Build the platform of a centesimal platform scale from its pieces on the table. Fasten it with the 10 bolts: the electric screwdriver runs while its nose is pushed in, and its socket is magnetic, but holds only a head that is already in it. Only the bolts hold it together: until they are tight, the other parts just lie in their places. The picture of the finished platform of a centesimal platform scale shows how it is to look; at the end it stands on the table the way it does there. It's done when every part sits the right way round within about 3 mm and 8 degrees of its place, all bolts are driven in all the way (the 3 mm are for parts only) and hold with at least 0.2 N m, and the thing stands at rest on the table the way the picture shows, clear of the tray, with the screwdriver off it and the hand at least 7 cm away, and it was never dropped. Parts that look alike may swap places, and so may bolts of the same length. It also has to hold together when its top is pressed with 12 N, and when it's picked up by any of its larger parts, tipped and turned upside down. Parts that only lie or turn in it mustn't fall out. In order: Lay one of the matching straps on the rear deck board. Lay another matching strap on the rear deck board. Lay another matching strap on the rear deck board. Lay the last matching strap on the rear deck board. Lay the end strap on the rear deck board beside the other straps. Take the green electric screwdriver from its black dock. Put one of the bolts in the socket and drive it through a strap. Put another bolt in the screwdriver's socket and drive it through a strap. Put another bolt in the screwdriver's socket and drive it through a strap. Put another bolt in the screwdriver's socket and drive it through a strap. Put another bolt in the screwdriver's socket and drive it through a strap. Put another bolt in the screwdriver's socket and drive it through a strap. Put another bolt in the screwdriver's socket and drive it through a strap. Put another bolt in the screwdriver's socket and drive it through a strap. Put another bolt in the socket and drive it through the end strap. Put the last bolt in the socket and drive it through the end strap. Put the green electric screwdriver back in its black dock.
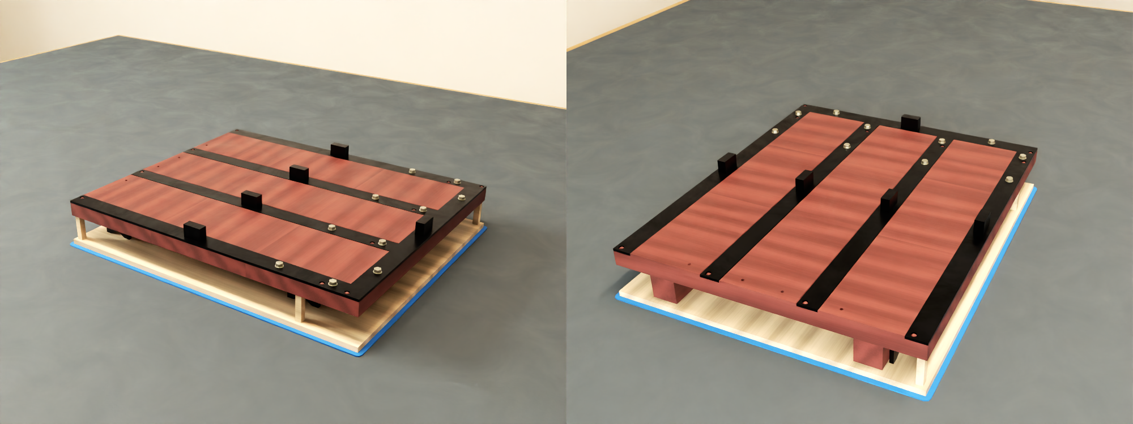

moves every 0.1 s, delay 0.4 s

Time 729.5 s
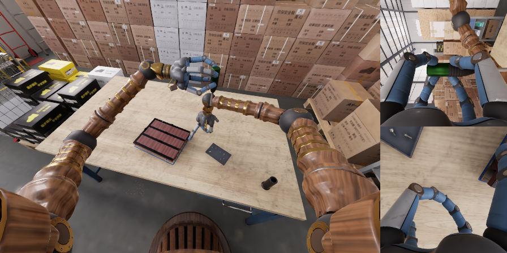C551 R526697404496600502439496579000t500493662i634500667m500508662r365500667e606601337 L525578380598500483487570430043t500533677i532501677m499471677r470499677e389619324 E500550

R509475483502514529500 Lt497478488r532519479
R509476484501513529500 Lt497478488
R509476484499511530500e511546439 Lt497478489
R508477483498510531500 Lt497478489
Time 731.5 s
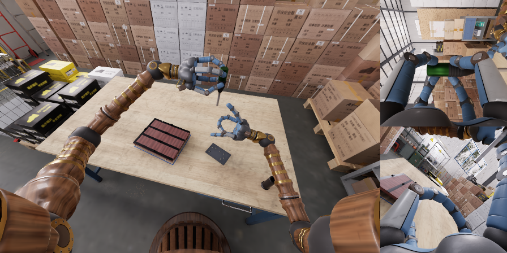C551 R539644378408481533534500594000t500493662i634500666m500508662r365500667e610667251 L532578380599500483487570430043t500533677i532501677m499471677r470499677e391618327 E500550

Lt497478489
Lt497478489
Lt497478489
Lt497478488
Lt497478488
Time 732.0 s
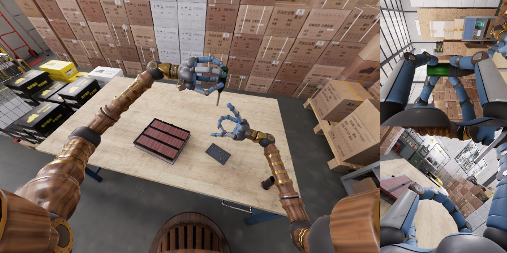C551 R538644378407481533533500594000t500493662i634500666m500508662r365500667e610667251 L532578380599500483488570430043t500533677i532501677m499471677r470499677e391618327 E500550

Lt497478488
Lt497478489
Lt497478489
Lt497478489
Lt497478488
Lt497478488
Lt497478488
Lt497478488
Lt497478489
Lt497478489
Lt497478489
Lt497478488
Lt497478488
Lt497478488
Lt497478488
Lt497478488
Lt497478489
Lt497478489
Lt497478488
Lt497478488
Lt497478488
Lt497478488
Lt497478488
Lt497478488
Lt497478488
Lt497478488
Lt497478488
Lt497478488
Lt497478488
Lt497478488
Lt497478488
Lt497478488
Lt497478488
Lt497478488
Lt497478488
Lt497478488
Lt497478488
Lt497478488
Lt497478488
Lt497478488
Lt497478488
Lt497478488
Lt497478488
Lt497478488
Lt497478488
Lt497478488
Lt497478488
Lt497478488
Lt497478488
Lt497478488
Lt497478488
Lt497478488
Lt497478488
Lt497478488
Lt497478488
Lt497478488
Lt497478488
Lt497478488
Lt497478488
Lt497478488
Lt497478488
Lt497478488
Lt497478488
Lt497478488
Lt497478488
Lt497478488
Lt497478488
Lt497478488
Lt497478488
Lt497478488
Lt497478488
Lt497478488
Lt497478488
Lt497478488
Lt497478488i467481479
Lt497478488
Lt497478488
Lt497478488
Lt497478488
Lt497478488
Lt497478488
Lt497478488
Lt497478488
Lt497478488
Lt497478488
Lt497478488
Lt497478488
Lt497478488
Lt497478488
Lt497478488
Lt497478488
Lt497478488
Lt497478488
Lt497478488
Lt497478488
Lt497478488
Lt497478488
Lt497478488
Lt497478488
Lt497478488
Lt497478488
Lt497478488
Lt497478488
Lt497478488
Lt497478488
Lt497478488
Lt497478488
Lt497478488
Lt497478488
Lt497478488
Lt497478488
Lt497478488
Lt497478488
Lt497478488
Lt497478488
Lt497478488
Lt497478488
Lt497478488
Lt497478488
Lt497478488
Lt497478488
Lt497478488
Lt497478488
Lt497478488
Lt497478488
Lt497478488
Lt497478488
Lt497478488
Lt497478488
Lt497478488
Lt497478488
Lt497478488
Lt497478488
Lt497478488
Lt497478488
Lt497478488
Lt497478488
Lt497478488
Lt497478488
Lt497478488
Lt497478488
Lt497478488
Lt497478488i468481480
Lt497478488
Lt497478488
Lt497478488
Lt497478488
Lt497478488
Lt497478488
Lt497478488
Lt497478488
Lt497478488
Lt497478488
Lt497478488
Lt497478488
Lt497478488
Lt497478488
Lt497478488
Rm501498498 Lt497478488
Lt497478488
Lt497478488
Rm500498499 Lt497478488
Lt497478488
Lt497478488
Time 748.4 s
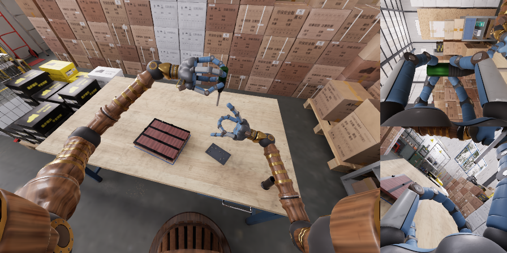C551 R538644378407481533533500594000t500493662i634500666m500508662r365500667e610667251 L532578380599500483488570430043t500533677i532501677m499471677r470499677e391618327 E500550

Lt497478488
Lt497478488
Lt497478488
Lt497478488
Rm499498498 L500502498500499500500t497478488
L503510496t497478488
L505520495500498501500t497478488
L508530495499497501500t497478488
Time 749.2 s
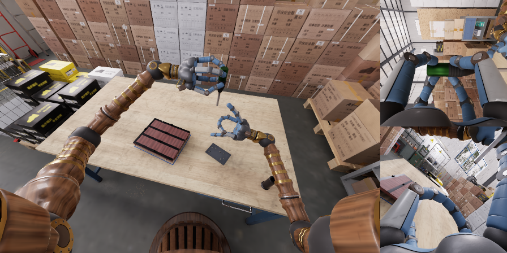C551 R538644378407481533533500594000t500493662i634500666m501508662r365500667e610667251 L532578380599500483488570430043t500533677i532501677m499471677r470499677e391618327 E500550

L509534496499496500500t497478488m519532479e503520488
L508532495t497478488
L506525495500499500500t497478488
L505518495t497478488
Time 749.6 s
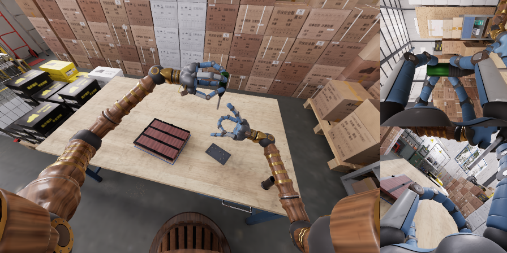C551 R538644378407481533533500594000t500493662i634500666m500508662r365500667e610667251 L534584380599501485489570430042t500533677i532501677m499471677r470499677e392621326 E500550

L503510496t497478488
Lt497478488
Lt497478488
L499499499t497478488
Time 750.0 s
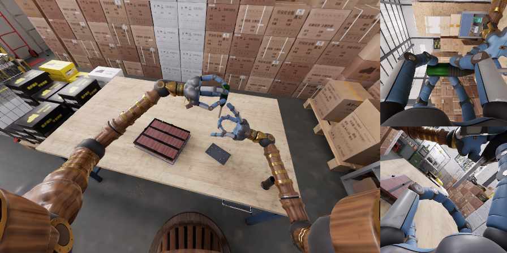C551 R538645378407481533533500594000t500493662i634500666m500508662r365500667e610667251 L538598378599501488491570429043t500533677i532501677m499471677r470499677e393630321 E500550

Lt497478488
Lt497478488
Lt497478488
Lt497478488
Lt497478488
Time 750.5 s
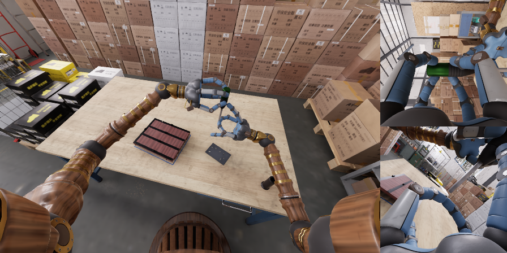C551 R538645378407481533533500594000t500493662i634500666m500508662r365500667e610667251 L538600378599501488491570429042t500533677i532501677m499471677r470499677e394632320 E500550

Lt497478488
Lt497478488
Lt497478488
Lt497478488
Lt497478488
Lt497478488
Lt497478488
Lt497478488
Lt497478488
Lt497478488
Lt497478488
Lt497478488
Lt497478488
Lt497478488
Lt497478488
Lt497478488
Lt497478488
Lt497478488
Lt497478488
Lt497478488
Lt497478488
Lt497478488
Lt497478488
Lt497478488
Lt497478488
Lt497477488
Lt497477488
Lt497478488
Lt497478488
Lt497478488
Lt497477488
Lt497477488
Lt497478488
Lt497478488
Lt497478488
Lt497477488
Lt497477488
Lt497478488
Lt497478488
Lt497477488
Lt497477488
Lt497478488
Lt497478488
Lt497477488
Lt497477488
Lt497477488
Lt497478488
Lt497478488
Lt497477488
Lt497477488
Lt497477488
Lt497478488
Lt497478488
Lt497477488
Lt497477488
Lt497477488
Lt497477488
Lt497477488
Lt497477488
Lt497477488
Lt497477488
Lt497477488
Lt497477488
Lt497477488
Lt497477488
Lt497477488
Lt497477488
Lt497477488
Lt497477488
Lt497477488
Lt497477488
Lt497477488
R499498499 Lt497477488
R499496498e504498501 Lt497477488
R499494497 Lt497477488
R499494498 Lt497477488
R499495499 Lt497477488
Lt497477488
R500498499 Lt497477488
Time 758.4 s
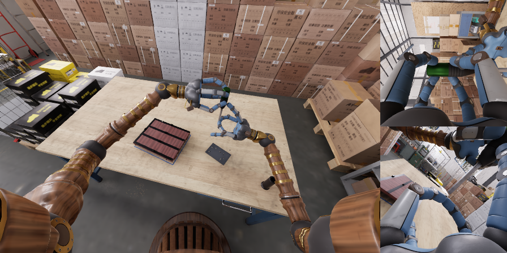C551 R538644378407481533533500594000t500493662i634500666m500508662r365500667e610667251 L538600378599501488491570429042t500532677i532501677m499471677r470499677e394631320 E500550

R499498499 Lt497477488
R499498499 Lt497477488
R499498499 Lt497477488
R499498499 Lt497477488
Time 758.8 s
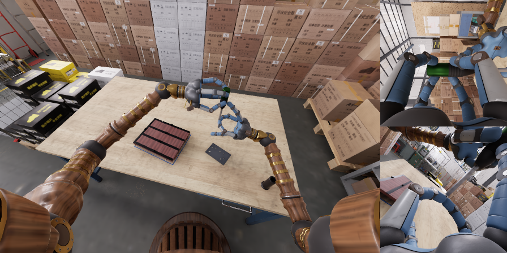C551 R538642378407481533533500594000t500493662i634500666m500508662r365500667e611666251 L538600378599501488491570429042t500532677i532501677m499471677r470499677e394631320 E500550

R499498498 Lt497477488
Rm501498498 Lt497477488
R500499498 Lt497477488
R501499499 Lt497477488
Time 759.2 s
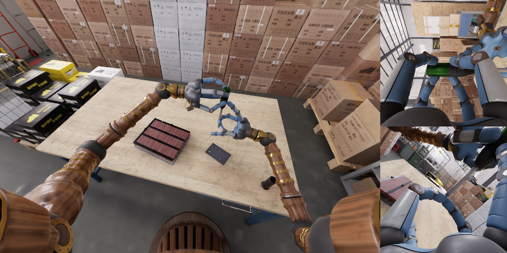C551 R538642378407481533533500594000t500493662i634500666m500508662r365500667e611666251 L538600378599501488491570429042t500532677i532501677m499471677r470499677e394632320 E500550

R499498500 Lt497477488
R497498499 Lt497477488
R498498497 Lt497478488
R500498497 Lt497478488
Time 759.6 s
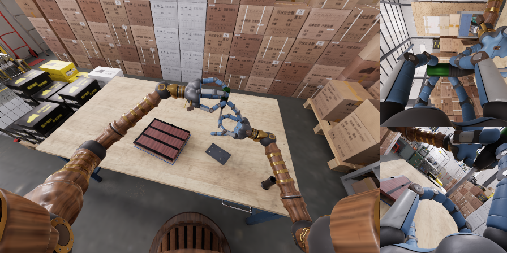C551 R539642378407481533533500594000t500493662i634500666m500508662r365500667e611666251 L538600378599501488491570429042t500532677i532501677m499471677r470499677e394632320 E500550

Lt497477488
R500498499 Lt497477488
R500498500 Lt497477488
R500499499 Lt497478488
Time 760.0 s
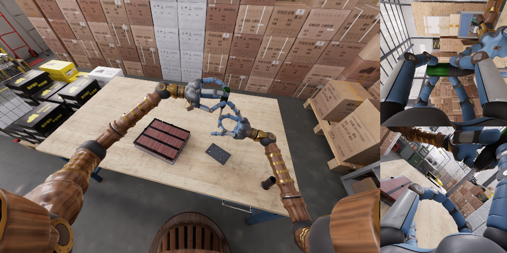C551 R538641377407481533533500594000t500493662i634500666m500508662r365500667e611666251 L538600378599501488491570429043t500532677i532501677m499471677r470499677e394631320 E500550

R500500498 Lt497478488
R499502498 Lt497477488
R499504499 Lt497477488
R499505499 Lt497477488
